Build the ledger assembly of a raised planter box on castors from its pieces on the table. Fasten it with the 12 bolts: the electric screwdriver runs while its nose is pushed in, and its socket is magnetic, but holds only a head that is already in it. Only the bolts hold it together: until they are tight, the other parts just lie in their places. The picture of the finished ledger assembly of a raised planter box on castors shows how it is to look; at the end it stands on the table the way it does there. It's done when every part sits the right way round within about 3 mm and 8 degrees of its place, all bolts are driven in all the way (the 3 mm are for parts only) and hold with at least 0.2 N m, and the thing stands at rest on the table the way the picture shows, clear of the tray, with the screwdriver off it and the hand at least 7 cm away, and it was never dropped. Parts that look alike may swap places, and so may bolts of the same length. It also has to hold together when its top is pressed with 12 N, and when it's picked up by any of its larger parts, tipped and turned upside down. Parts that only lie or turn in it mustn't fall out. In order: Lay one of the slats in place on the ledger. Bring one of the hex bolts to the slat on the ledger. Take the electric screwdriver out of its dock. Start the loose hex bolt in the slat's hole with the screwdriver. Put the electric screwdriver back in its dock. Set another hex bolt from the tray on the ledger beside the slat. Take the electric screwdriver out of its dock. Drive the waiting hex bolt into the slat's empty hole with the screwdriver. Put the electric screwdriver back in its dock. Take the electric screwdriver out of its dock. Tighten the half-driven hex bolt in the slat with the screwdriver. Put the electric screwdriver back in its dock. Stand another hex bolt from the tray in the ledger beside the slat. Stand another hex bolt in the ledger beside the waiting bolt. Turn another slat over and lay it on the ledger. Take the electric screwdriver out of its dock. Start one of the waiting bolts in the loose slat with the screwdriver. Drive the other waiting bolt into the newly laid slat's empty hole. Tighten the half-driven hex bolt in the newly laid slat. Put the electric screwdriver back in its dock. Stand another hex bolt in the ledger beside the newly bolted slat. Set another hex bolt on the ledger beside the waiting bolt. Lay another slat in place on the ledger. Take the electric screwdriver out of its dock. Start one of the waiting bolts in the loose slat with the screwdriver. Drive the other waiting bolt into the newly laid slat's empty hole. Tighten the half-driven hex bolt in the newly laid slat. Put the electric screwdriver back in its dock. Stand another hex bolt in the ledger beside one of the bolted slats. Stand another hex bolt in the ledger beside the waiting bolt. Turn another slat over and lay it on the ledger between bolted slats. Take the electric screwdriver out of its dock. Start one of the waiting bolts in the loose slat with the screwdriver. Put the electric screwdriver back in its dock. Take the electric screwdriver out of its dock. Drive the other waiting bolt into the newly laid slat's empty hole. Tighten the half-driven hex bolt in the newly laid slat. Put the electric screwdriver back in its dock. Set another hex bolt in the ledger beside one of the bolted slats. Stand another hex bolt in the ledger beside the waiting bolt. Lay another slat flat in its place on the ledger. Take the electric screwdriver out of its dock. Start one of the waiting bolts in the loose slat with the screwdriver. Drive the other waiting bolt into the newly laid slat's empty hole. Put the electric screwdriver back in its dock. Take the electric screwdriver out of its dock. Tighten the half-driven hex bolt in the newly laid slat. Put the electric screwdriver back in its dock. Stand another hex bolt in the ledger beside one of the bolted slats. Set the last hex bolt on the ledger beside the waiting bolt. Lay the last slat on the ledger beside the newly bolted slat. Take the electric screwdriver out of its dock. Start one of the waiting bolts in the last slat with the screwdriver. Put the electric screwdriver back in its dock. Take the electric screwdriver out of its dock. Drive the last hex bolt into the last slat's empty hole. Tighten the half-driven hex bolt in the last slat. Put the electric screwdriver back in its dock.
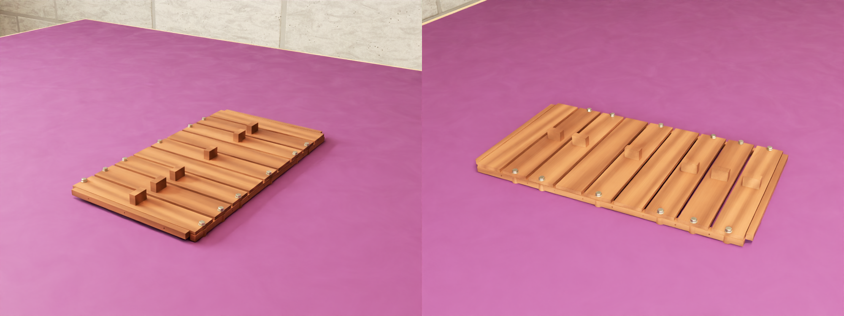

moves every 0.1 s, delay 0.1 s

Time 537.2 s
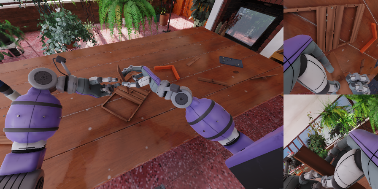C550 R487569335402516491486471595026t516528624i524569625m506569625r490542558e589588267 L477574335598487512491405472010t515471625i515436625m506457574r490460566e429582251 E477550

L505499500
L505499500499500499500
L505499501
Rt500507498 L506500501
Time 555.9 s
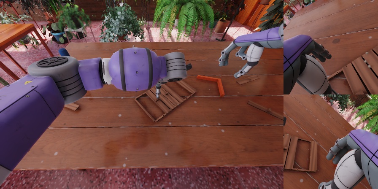C550 R577552331500600500478500598048t515515624i524578625m506578625r490540566e624538255 L512592346501600503558502419087t515501625i521401626m504398626r488401622e453540304 E499550

L458486515500505500500t502468495i499518500m500510500e460486496
L456486516500504501500t499511498i501502497m500512499r500513500
L456486515500504501500t499519500r500513500
R500500500 L457486515499504500500
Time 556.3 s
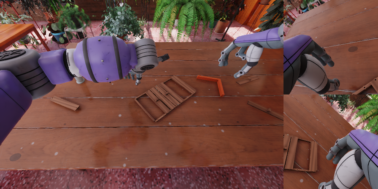C550 R577553331500600500478500598048t515515624i524578625m506578625r490540566e624538255 L493586352501600502553501415037t516468624i520422627m504411626r488406622e435536302 E499550

L458485515499504500500
L456484516500504500500e467488487
L455485516500504500500
L456485515500504500500
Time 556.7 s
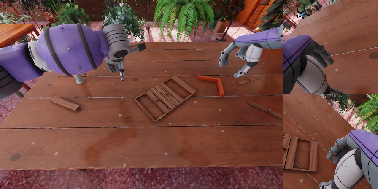C550 R577553331500600500478500598048t515515624i524578625m506578625r490540566e624538255 L476580358500600501548501412057t515489625i521417625m504417625r488416622e420532297 E499550

L458484515500504500500
L459484515500504500500e478490486
L458485515500505500500
L458485515500505500500
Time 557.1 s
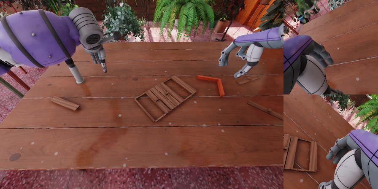C550 R577552331500600500478500598048t515515624i524578625m506578625r490540566e624538255 L455573365501600501541501409058t515489625i521416625m504417625r488416622e409527291 E499550

L457484515500504501500
L456484515500504501500
L457484515500504500500e490492491
L457484515500504500500
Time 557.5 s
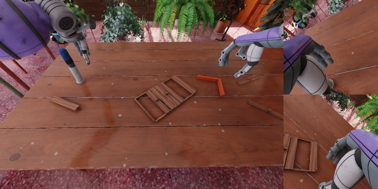C550 R577552331500600500478500598048t515515624i524578625m506578625r490540566e624538255 L437566371500600500535500406058t515489625i521416625m504417625r488416622e403525286 E499550

L457485516500504500500
L459487515500504500500
L460486513501504500500
L467487511501503501500
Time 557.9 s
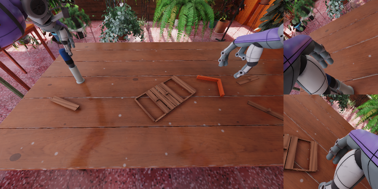C550 R577553331500600500478500598048t515515624i524578625m506578625r490540566e624538255 L421561377500600500530500405058t515489625i521416625m504417625r488416622e401523284 E499550

L474490509500502501500
L485494506500502500500
hold
hold
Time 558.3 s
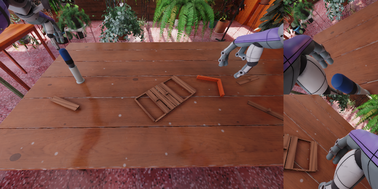C550 R577552331500600500478500598048t515515624i524578625m506578625r490540566e624538255 L407555382500600500525500403058t515489625i521416625m504417625r488416622e403521285 E499550

L500500500
hold
hold
L500502500t500499500i500501500r500501500
L499511500500500499500t500500499
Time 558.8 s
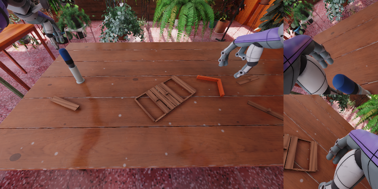C550 R577552331500600500478500598048t515515624i524578625m506578625r490540566e624538255 L407555382500600500525500403058t515489625i521416625m504417625r488416622e402521285 E499550

L497521500499500497500r500502500e497506498
Re500501500 L497527500t500495500i500503500m500502500r500501500
L498529500499500498500t501490500i500506500m500503500r500502500e498511498
Re501496498 L500528500t501485499i500509500m500505500r500501500
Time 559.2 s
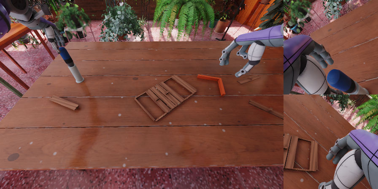C550 R577551330500600500478500598048t515515624i524578625m506578625r490540566e624538255 L406560381502600499525499403057t515489624i521417625m504417625r488417622e402521284 E499550

L500532499t500502500i500499500m500501500r500502500
L501522501i500497500r500501500
L502522499
L501511500
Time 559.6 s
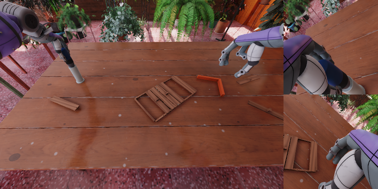C550 R577552331500600500478500598048t515515624i524578625m506578625r490540566e624538255 L406573382504600499525498403045t515481624i521422625m504420625r488419622e402527284 E499550

hold
hold
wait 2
L501502500
L501504500
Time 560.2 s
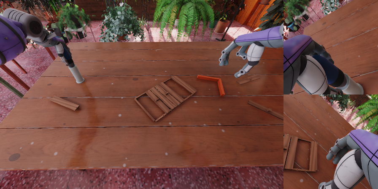C550 R577552331500600500478500598048t515515624i524578625m506578625r490540566e624538255 L407577382504600499525498403052t515486624i521420625m504419625r488419622e402529284 E499550

L500505500
L500505501
L500506501
L500505501
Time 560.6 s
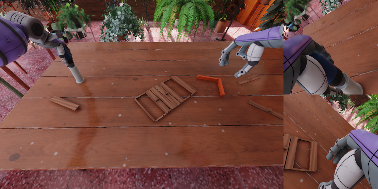C550 R577552331500600500478500598048t515515624i524578625m506578625r490540566e624538255 L407579382504600499525498403052t515486624i521420625m504419625r488419622e402529284 E499550

L500505500
L501506500
L501506500
L500500500
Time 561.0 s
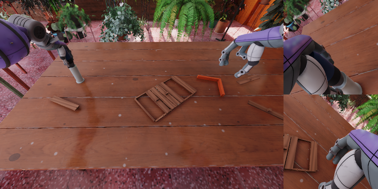C550 R577552331500600500478500598048t515515624i524578625m506578625r490540566e624538255 L407581382504600499525498403052t515486624i521420625m504419625r488419622e402530284 E499550

hold
hold
hold
hold
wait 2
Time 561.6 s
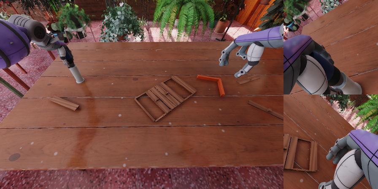C550 R577552331500600500478500598048t515515624i524578625m506578625r490540566e624538255 L407581382504600499525498403052t515486624i521420625m504419625r488419622e402530284 E499550

Lt500495500i500505500m500505500r500505500
L499500499501499499500
Lt500495500i500505500r500505500
Lt500496500i500505500m500504500r500505500
Lt500496500m500504500
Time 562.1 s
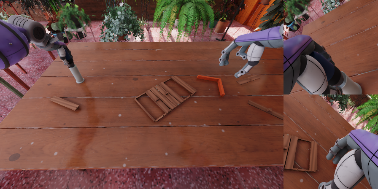C550 R577552331500600500478500598048t515515624i524578625m506578625r490540566e624538255 L407581382504600500526499403042t515481624i521425625m504424625r488424622e401531284 E499550

Lt500499500i500501500m499500500r500503500
Lt501489498i500506498m500503499
Lt501480495i499512497m500505498
Lt501480495m500506499r500505500
Lt503471491i499516496m500507499
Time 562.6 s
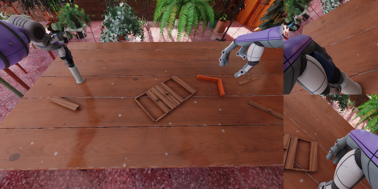C550 R577552331500600500478500598048t515515624i524578625m506578625r490540566e624538255 L407581382504600500526498403033t515477624i521430625m504428624r488428622e401531284 E499550

Lt503472490i500517495m500505499
Lt503470490i500519495m500506499r500503500
Lr500503500
Lt503470489
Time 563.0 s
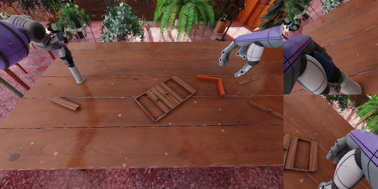C550 R577552331500600500478500598048t515515624i524578625m506578625r490540566e624538255 L407581382504600499526498403028t515474624i521431625m504432624r488433622e401531284 E499550

hold
Lm501505498
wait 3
Lt504470489m500506498
hold
L500499501
L500494501
L500489501
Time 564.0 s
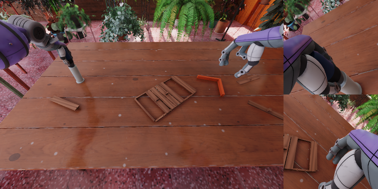C550 R577552331500600500478500598048t515515624i524578625m506578625r490540566e624538255 L407581382504600499526498403027t515474624i522431625m504433624r488436622e401531284 E499550

L500486501
L500487500
L500490500
hold
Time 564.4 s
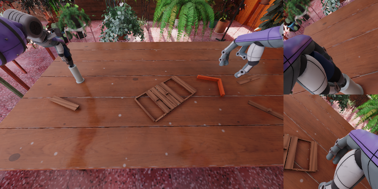C550 R577552331500600500478500598048t515515624i524578625m506578625r490540566e624538255 L407577382504600500526498403028t515474624i522431625m504433624r488436622e401529284 E499550

hold
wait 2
L500496500
L500487500
L500476500
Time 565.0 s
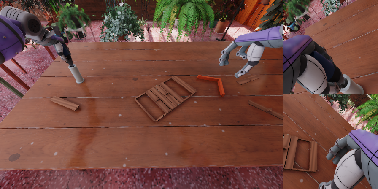C550 R577552331500600500478500598048t515515624i524578625m506578625r490540566e624538255 L407575382504600500526498403028t515474624i522431625m504433624r488436622e401528284 E499550

L500467499499501500500
L500463498
L499464498m500506497
L499465499
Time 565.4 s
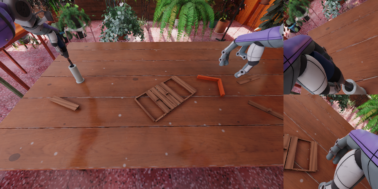C550 R577552331500600500478500598048t515515624i524578625m506578625r490540566e624538255 L406563381504600499525498403027t515474624i522431625m504433624r488436622e402524284 E499550

L499469500
L500477501i498520494e504487502
Re500500500 L499488501
hold
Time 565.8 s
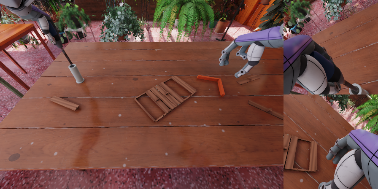C550 R577551331500600500478500598048t515515624i524578625m506578625r490540566e624538255 L406550381505600499525498403027t515474624i522431625m504433624r488436622e403518285 E499550

L500498500
hold
hold
hold
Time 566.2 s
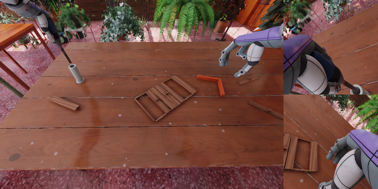C550 R577552331500600500478500598048t515515624i524578625m506578625r490540566e624538255 L406550382505600499525497403027t515474624i521431625m504433624r488436622e404517286 E499550

L504497499500501500500
L511494498500503500500
L524497496501508501500
L537503494501512501500
L544507492500514500500
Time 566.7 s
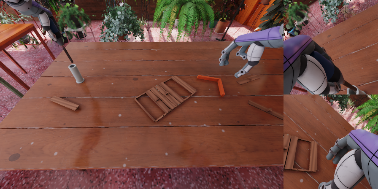C550 R577552331500600500478500598048t515515624i524578625m506578625r490540566e624538255 L411549381504600499519498402027t515474624i521431625m503433624r488436622e403517285 E499550

L548508492500515500500
L548509492500515500500
L548510492500515500500
L547510492501515500500
